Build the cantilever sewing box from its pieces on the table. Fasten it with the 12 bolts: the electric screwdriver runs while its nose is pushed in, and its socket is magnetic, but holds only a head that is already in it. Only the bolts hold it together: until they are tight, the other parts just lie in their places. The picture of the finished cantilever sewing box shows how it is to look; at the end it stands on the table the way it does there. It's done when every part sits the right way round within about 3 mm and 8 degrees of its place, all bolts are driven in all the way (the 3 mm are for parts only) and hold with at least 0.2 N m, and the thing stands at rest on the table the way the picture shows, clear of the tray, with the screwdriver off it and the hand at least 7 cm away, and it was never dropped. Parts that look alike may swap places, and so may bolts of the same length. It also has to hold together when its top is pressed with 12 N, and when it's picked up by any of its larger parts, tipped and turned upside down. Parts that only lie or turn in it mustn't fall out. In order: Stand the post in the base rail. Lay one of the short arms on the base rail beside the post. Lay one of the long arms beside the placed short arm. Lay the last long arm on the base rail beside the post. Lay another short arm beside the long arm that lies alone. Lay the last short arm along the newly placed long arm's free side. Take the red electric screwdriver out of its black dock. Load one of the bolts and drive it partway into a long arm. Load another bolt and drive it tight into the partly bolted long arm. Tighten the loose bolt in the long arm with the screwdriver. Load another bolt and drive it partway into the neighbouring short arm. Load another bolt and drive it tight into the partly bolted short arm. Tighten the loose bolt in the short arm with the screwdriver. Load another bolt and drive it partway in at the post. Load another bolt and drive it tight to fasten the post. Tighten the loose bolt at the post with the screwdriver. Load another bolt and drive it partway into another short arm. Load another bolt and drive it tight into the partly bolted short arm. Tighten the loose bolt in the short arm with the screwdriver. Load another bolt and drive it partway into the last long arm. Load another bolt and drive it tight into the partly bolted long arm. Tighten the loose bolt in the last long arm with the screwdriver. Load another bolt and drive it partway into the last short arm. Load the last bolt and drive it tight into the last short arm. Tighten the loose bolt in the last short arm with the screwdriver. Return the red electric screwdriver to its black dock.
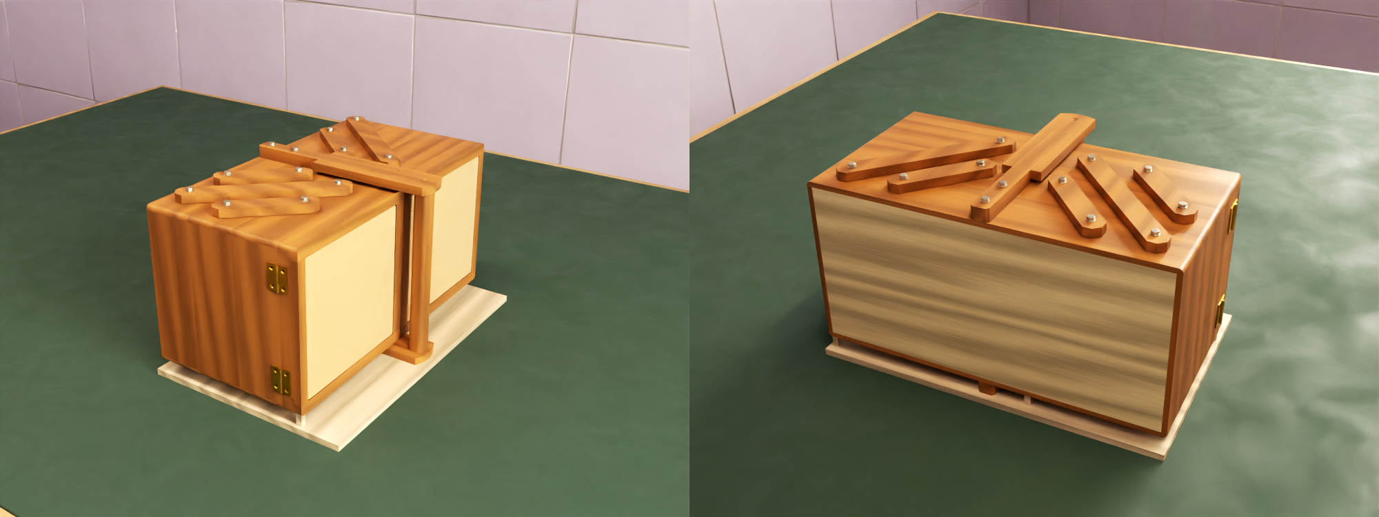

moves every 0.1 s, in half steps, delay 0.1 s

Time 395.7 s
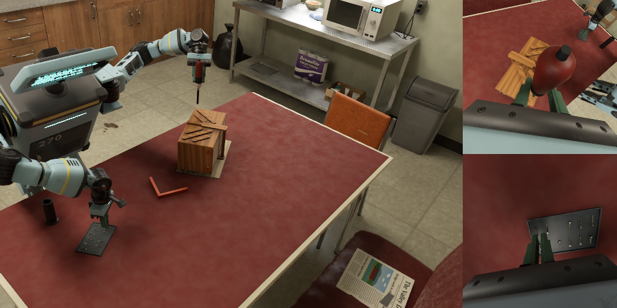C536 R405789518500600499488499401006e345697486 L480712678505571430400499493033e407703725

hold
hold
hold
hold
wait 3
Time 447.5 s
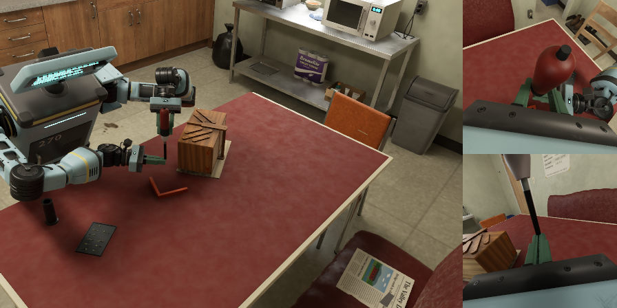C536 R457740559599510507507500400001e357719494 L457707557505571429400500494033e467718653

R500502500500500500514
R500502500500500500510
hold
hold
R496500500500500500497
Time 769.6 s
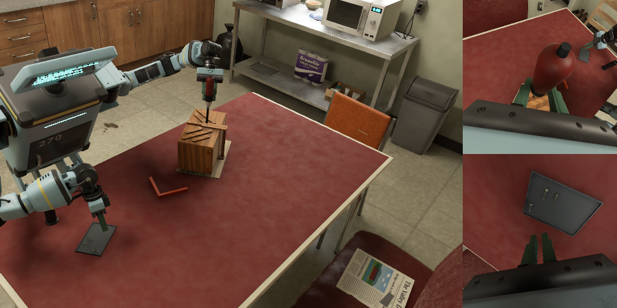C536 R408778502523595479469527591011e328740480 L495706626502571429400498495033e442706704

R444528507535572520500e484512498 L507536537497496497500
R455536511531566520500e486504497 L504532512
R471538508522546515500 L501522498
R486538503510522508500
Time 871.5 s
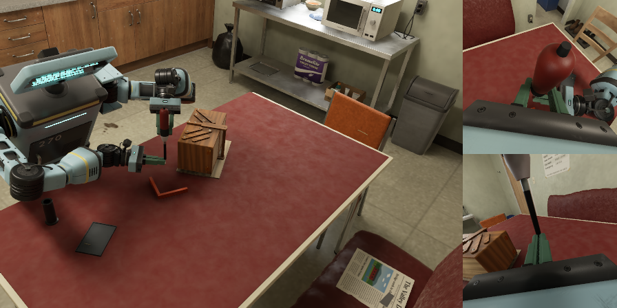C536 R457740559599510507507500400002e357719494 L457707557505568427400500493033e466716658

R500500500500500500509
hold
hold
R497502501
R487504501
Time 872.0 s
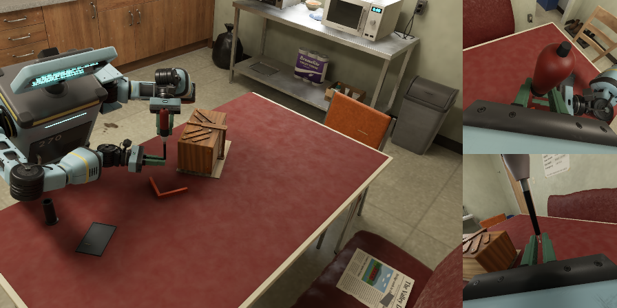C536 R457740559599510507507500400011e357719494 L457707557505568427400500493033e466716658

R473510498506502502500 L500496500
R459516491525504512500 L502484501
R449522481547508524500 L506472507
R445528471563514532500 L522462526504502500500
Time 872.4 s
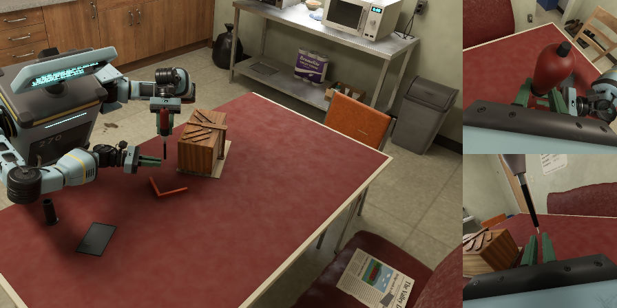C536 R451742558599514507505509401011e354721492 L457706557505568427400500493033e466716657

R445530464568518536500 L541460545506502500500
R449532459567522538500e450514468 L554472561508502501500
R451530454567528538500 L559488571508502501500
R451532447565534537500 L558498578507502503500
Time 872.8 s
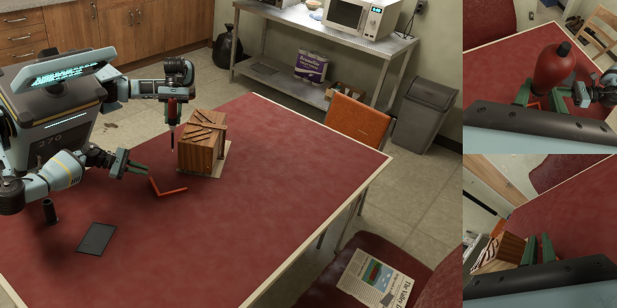C536 R441748551594533506488549414011e343726484 L463699564504570429400500494033e466712661

R449534442563536537500 L553502580506502502500
R448530444559540535500 L549504580504502501500
R450530445557544536500e456506481 L545508579e475498565
R452530446554548538500 L546508582497500501500
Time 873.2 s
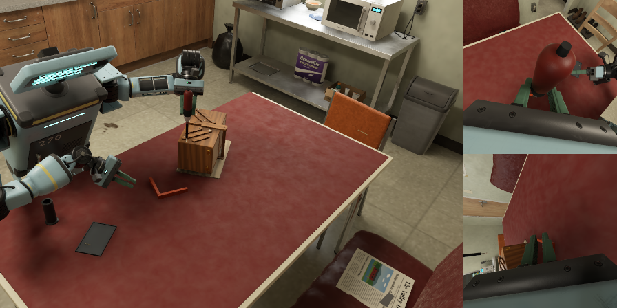C536 R428755538581558505448575460011e332730479 L477700583501574433400498496033e462713673

R455530444550552536500 L545508583
R452530446549554535500 L540508588496498500500
R450532447544556536500 L535510588494498500500
R451530449540560536500 L533516587493496497500
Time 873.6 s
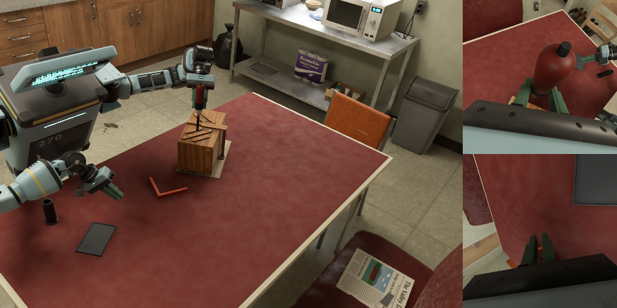C536 R418762526564577504424563514011e323732476 L486702601501573431400497496033e455712689

R454532451536564535500 L530524580493496495500
R458532448532566534500e487500495 L523538564495496496500
R460534447530568535500 L515546544496496499500
R460536447525570535500 L507540522498498499500
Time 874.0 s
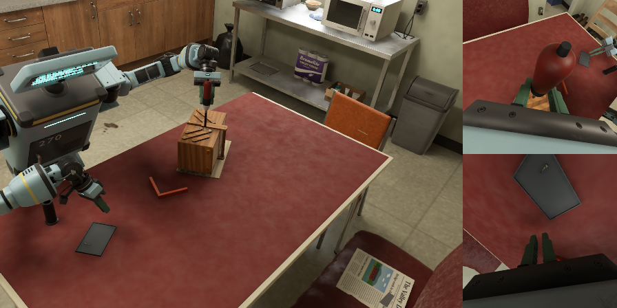C536 R407769515543590502431531565011e318733475 L493708618504569428400500494033e441706705

R460538448521570534500 L502528507
R462544454515572534500
R466546459511572534500 L498502499
R472548468505568532500
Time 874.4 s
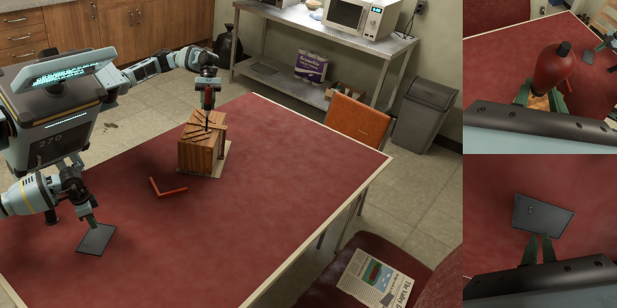C536 R399778504519598501471505596011e317736475 L494714621505568427400500493033e436703709

R479546477503558527500e514510508
R487538489501536515500
R495526496500516506500
R498516499
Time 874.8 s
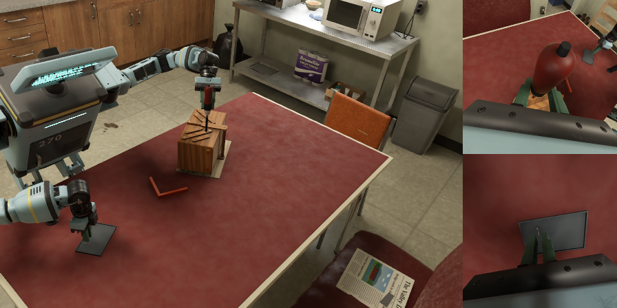C536 R394787498501600500512500599011e320738477 L494714621505568427400500493033e436703709

hold
hold
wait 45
R500502500 L502500501
R500504500 L504502500
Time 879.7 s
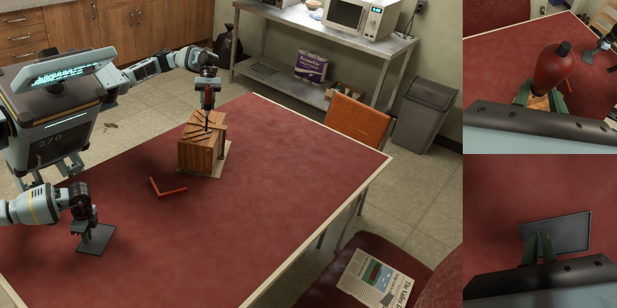C536 R394789498500600500514500599011e320739477 L493714621505568427400500493033e436703709

R500506500 L507502498
R501506498498500499500 L507500498
R501506498 L504500500
R501506498 L503502499
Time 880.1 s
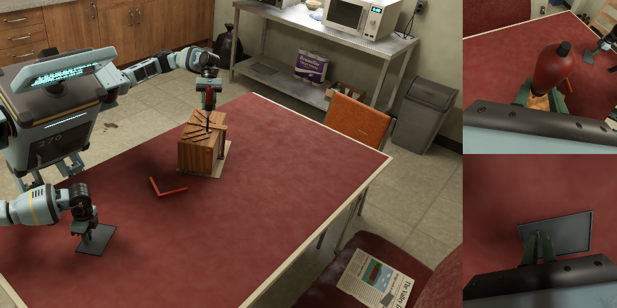C536 R394790498500600500514500599011e320740477 L495715621505568427400500493033e437704709

R499506497 L500502500
L498502499
R500502500
R500502500 L500500500
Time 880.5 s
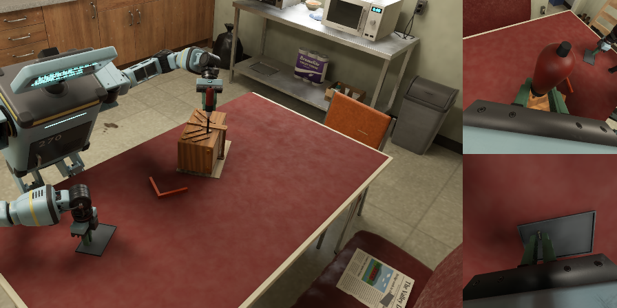C536 R394792498500600499514501599011e320740477 L495716621505568427400500493033e437704709

R500504500 L502500501
R500504500 L501500503
L499498504
R500502500
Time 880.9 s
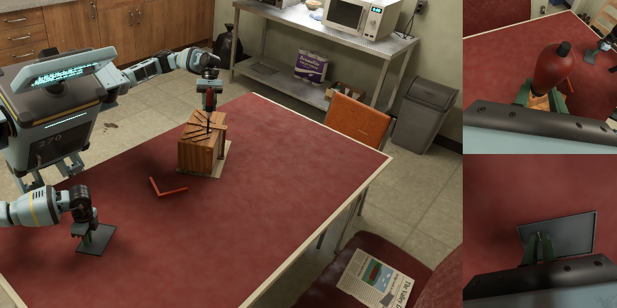C536 R394792498500600499514501599011e320740477 L495716621505568427400500493033e437704709

R500502500 L497498501
R500502500 L496498499
R500502500 L497498497
R500502500 L501498498
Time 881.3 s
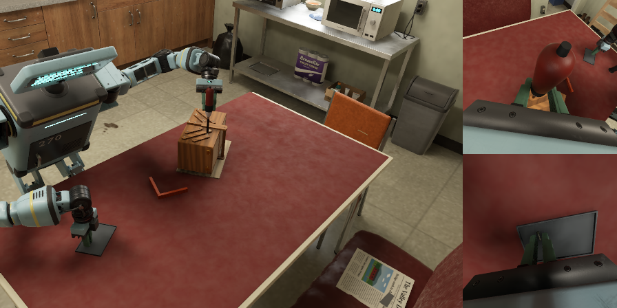C536 R394793498500600499514501599011e320741477 L495716621505569427400500493033e437703709

R500504500
R500504500 L504498501
R500504500 L502500501
R500504500 L497500501
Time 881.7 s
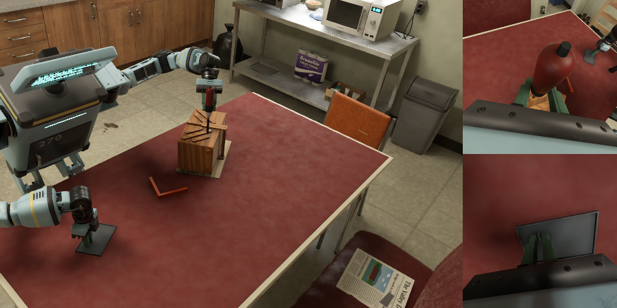C536 R394793498500600499514501599011e320741477 L495716621505568427400500493033e437704709

hold
R500502500 L497500501
hold
R498502499
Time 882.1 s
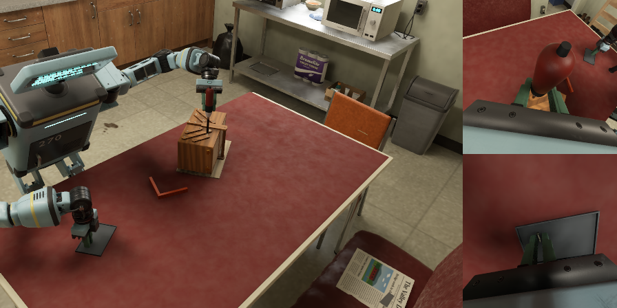C536 R394794498500600499514501599011e320741478 L495717621505568427400500493033e437703709

hold
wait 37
R500502500500500500489
L500502500
L501506498
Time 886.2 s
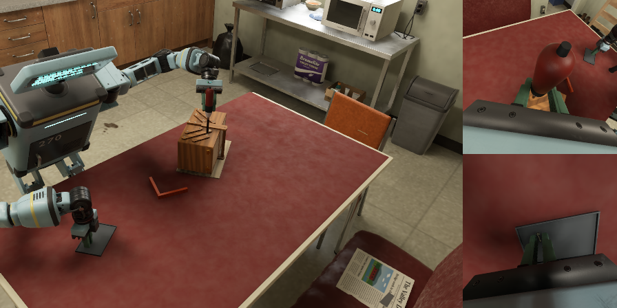C536 R394794498500600500514500599008e320741478 L495717621505568427400500493033e437703709

L501506498
L501506498
L500506500
R499496497 L500504500
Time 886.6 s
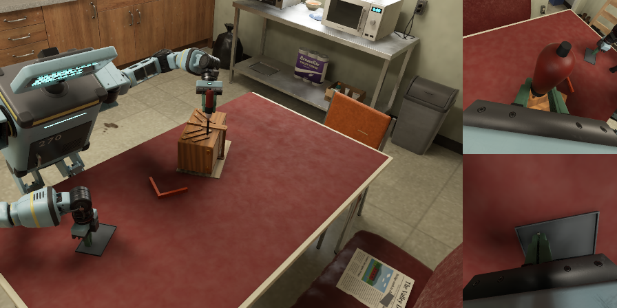C536 R394794498500600500514500599002e320741478 L495718621505568427400500493033e437703709

R499482497 L501500498
R505468504500488494500 L501502496
R513458511499466485500 L499502497
R523456517498446476500 L496502500
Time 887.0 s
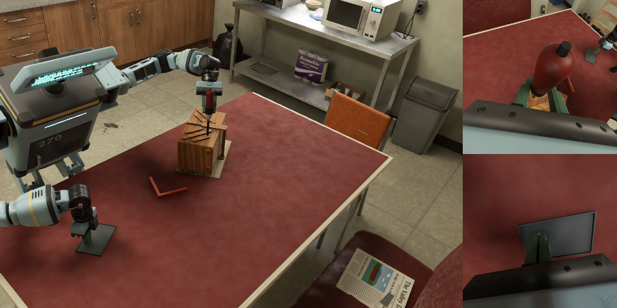C536 R394792498501600500513500599002e319740477 L495719620505568427400500493033e437703709

R536456529494434470500 L497502503
R545462540490430469500e501484496 L500502504
R551466547485428466500 Le503506499
R553470548481428465500 L503502503
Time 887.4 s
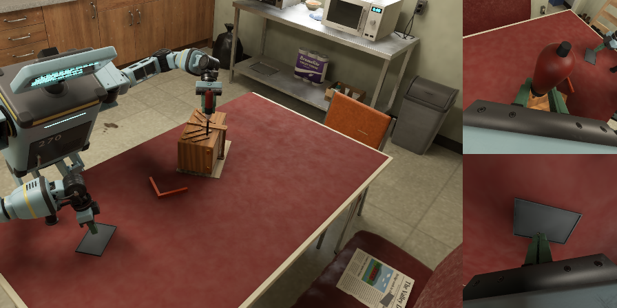C536 R402781504522597501465507593002e318737476 L495719621505568427400500493033e436703709

R551472551477430466500 L504502500
R554472555472432466500
R555474559468434466500 L503502497
R558474561464436465500 L501502496
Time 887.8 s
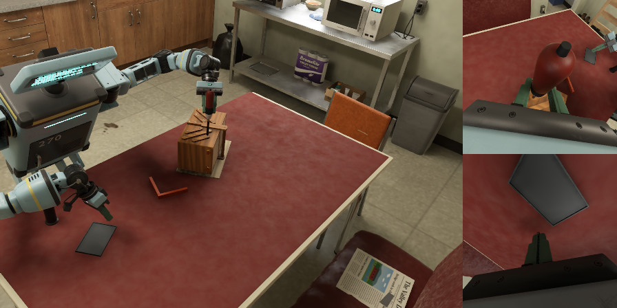C536 R413775515546589503428535560002e322736476 L495719621505568427400499493033e437704709

R564472558460438464500e534490511 L500502500
R564472556456442464500 L498504499
R562474556453446465500 L500508500
R559476559450448464500 L500508500
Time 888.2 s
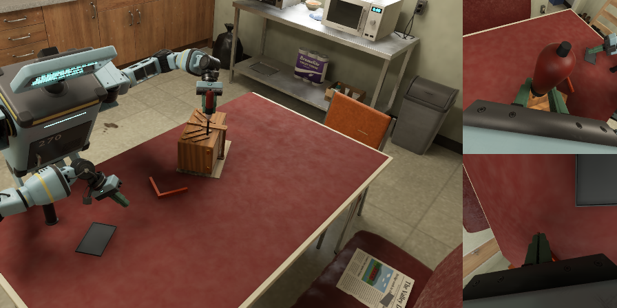C536 R427769528566575504425566507002e330734479 L495719621505568427400500493033e437703709

R558474556448450463500 L500508500
R555472553445454464500
R554470555441460463500
R553470557438464461500
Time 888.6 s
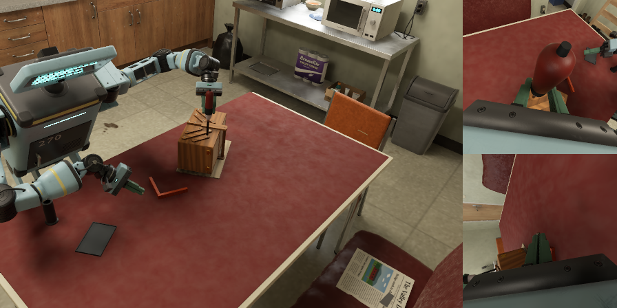C536 R439763541582557506452575454002e339733483 L495720621505568427400500493033e436703710

R548468554437466463500
R544466549434472465500e547476528
R543462544432476464500 L503506499
R539460538434480465500
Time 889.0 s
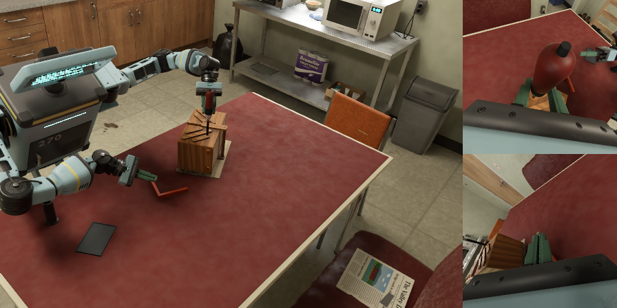C536 R450756553594534506488549414002e350729490 L495720621505568427400500493033e436703710

R529454530438484466500 L503506499
R520454520449490472500
R511462506470496484500
R504474501488498493500 L501508498
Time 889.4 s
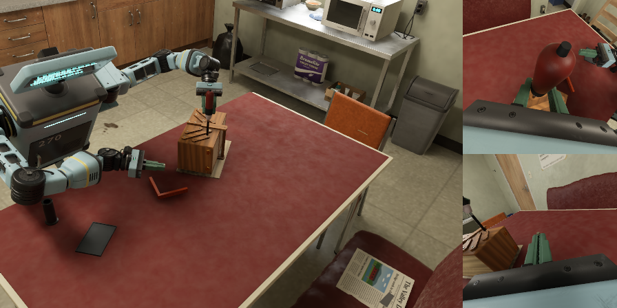C536 R457746560599513507506506400002e357723495 L495720621505568427400499493033e436704709

hold
L501506498
R501502498 L503500499
L502498501
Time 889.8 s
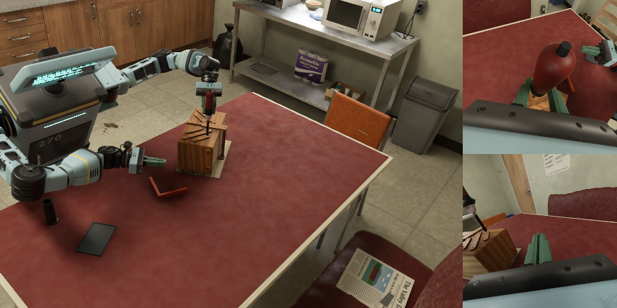C536 R457743560599510507507500400002e358721495 L495720621505568427400500493033e436703709

hold
hold
hold
hold
hold
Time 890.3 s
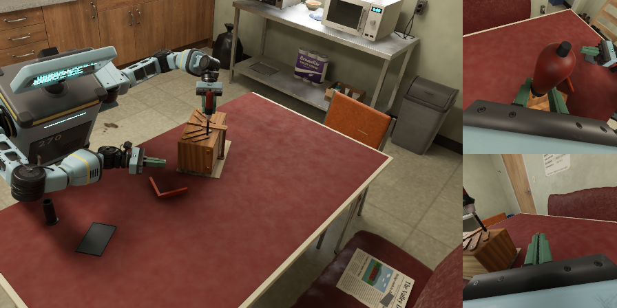C536 R457743560599510507507500400002e357721495 L495719621505568427400500493033e436704709

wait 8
L501500498
L501494498
L501484498
L501470498
L499462497
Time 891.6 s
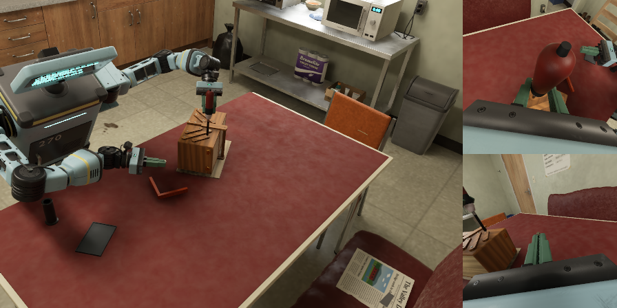C536 R457743560599511507507500400002e357721495 L495718621505569428400499493033e437704709

L494456487500502500500
L490452470501504503500
L479460443504506506500
L466470421506508507500
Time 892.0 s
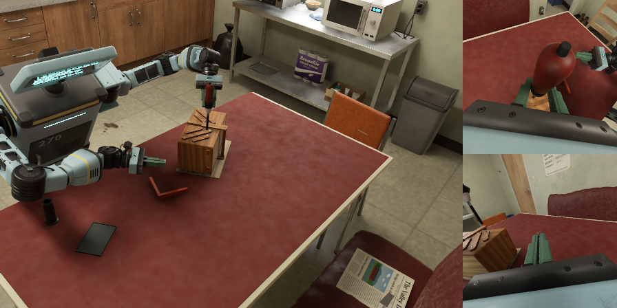C536 R457743560599510507507500400002e358721495 L494709618504569428400499494033e442707704

L459480412507508505500e559526424
L457486411506506502500
L454488412504506501500
L451492415504504501500e536504432
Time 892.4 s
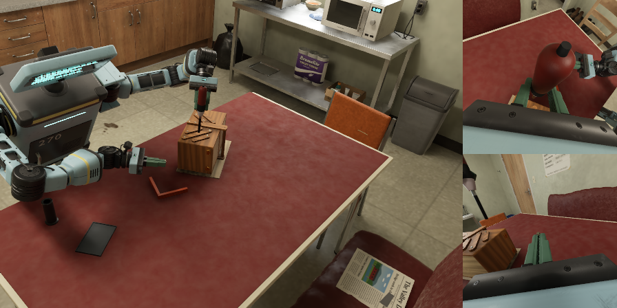C536 R457743559599510507507500400002e357720495 L486705599497573431400496499033e455713688

R500498500 L450492417503502499500
L447488418500500496500
L447484420497498497500
L445484419495496496500
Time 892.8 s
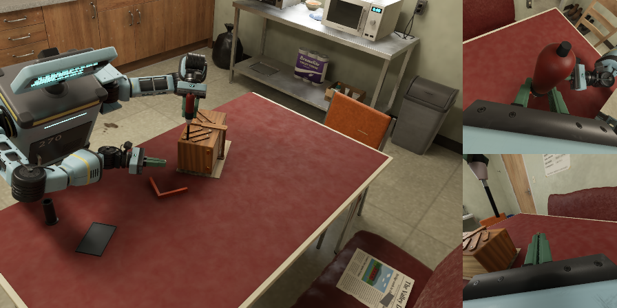C536 R457743560599510507507500400002e358721495 L475703581497574433400497501033e462714673

L442486422493494495500
L440494426489492496500
L446510439488494498500
L453526454490496498500e502510484
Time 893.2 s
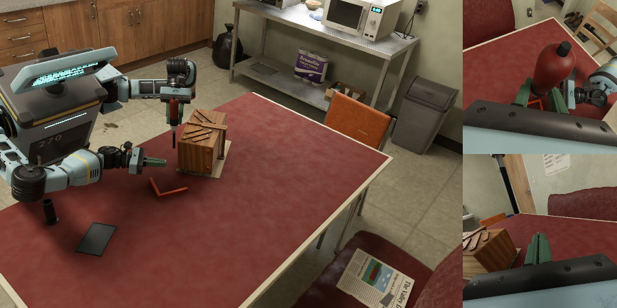C536 R457743559599510507507500400002e358721495 L463701563503571430400500496033e466713660

L474532477494496500500
L493528495
L501516503
L501504503
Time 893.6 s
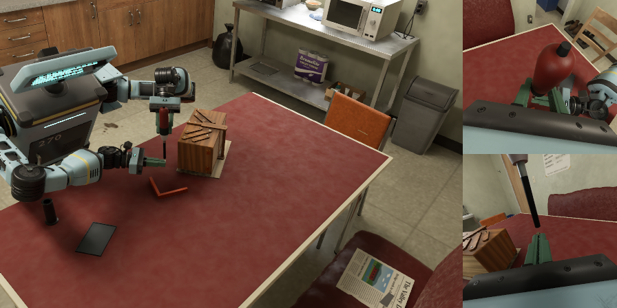C536 R457743560599511507507500400002e357721495 L456707557505567426400500493033e466716658

hold
hold
R500498500
hold
hold
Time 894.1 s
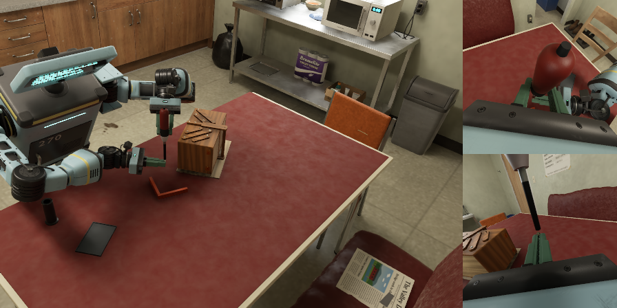C536 R457743560599511507507500400002e357721495 L456708557505568426400500493033e466716659

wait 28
R498498499
R498494499
R498490499
R501488498
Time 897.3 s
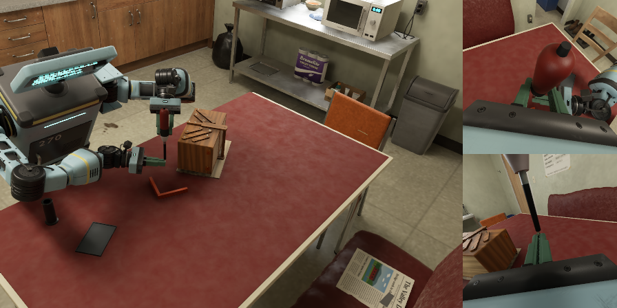C536 R457742559599510507507500400002e357720495 L457708557505568426400500493033e466716659

R501490498
R501488498
R500486500
R500484500
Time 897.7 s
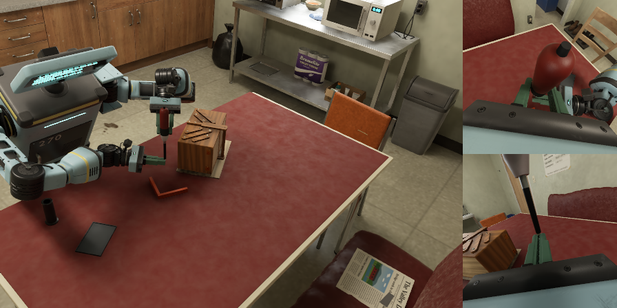C536 R457740559599511507507500400002e357719494 L457707557505567426400500493033e466716659

R500486500
R499488502
hold
hold
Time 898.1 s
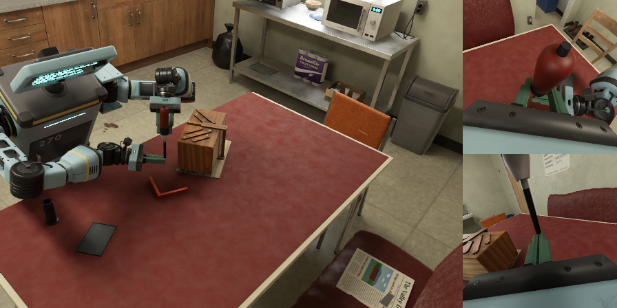C536 R457739559599512507507500400002e357717494 L457706557505567426400500493032e466716659

hold
hold
R502498501
R500500500
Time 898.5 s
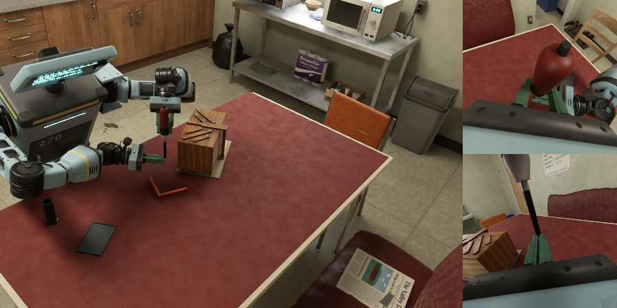C536 R457739559599511507507500400002e357717494 L457706557505567426400500493033e466716659

R499504502
R499506502
R499506502
hold
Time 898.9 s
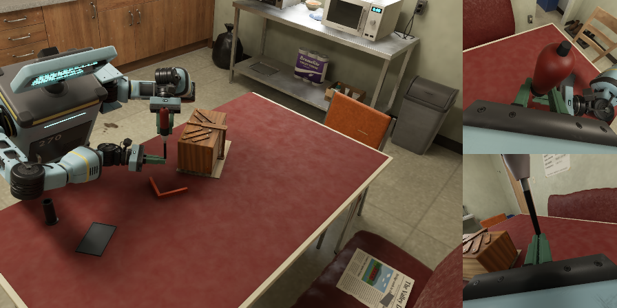C536 R457740559599511507507500400002e357718495 L457707557505568426400500493033e466716659

hold
hold
hold
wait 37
R500500500500500500514
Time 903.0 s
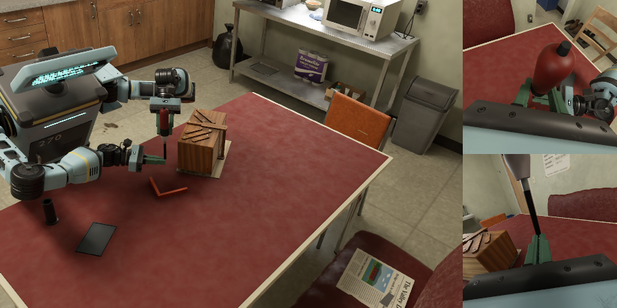C536 R457740559599511507507500400002e357719495 L457707557505568427400500493033e466716659

R500500500500500500509
hold
hold
R498500499
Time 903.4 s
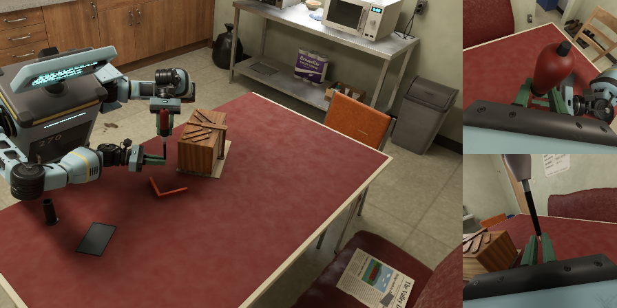C536 R457740559599511507507500400011e357719495 L456708557505568427400500493033e466716659

R489504500
R477508500 L500494500
R461502496 L502482501
R450492496e479490477 L507470505
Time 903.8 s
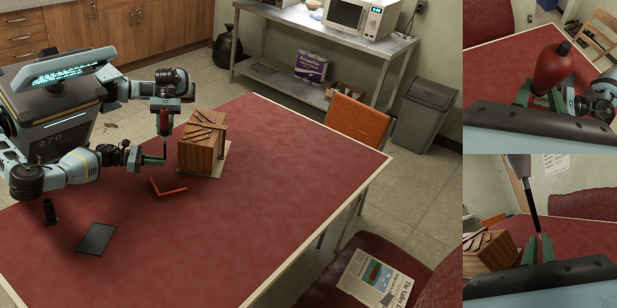C536 R454741559599511507507500400011e356719494 L457707557505568426400500493033e466716658

R446480495 L520464527503502499500
R446474495 L535466554507504498500
R460476498 L548478578506504500500
R477486500 L550494587506504500500e481494574
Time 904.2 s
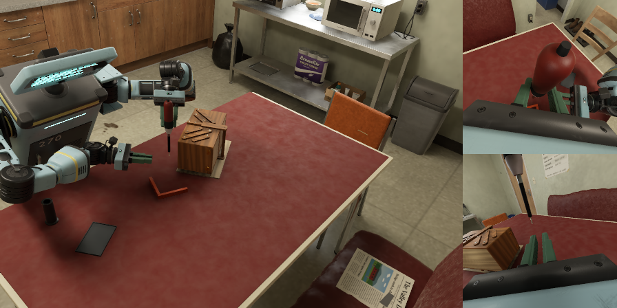C536 R443737558599511507507500400011e351716488 L461701563504570428400501495033e466713660

R489492500 L549502596
L543504595502502501500
R500504500500500500500 L537510600501500503500
L535510601497498501500
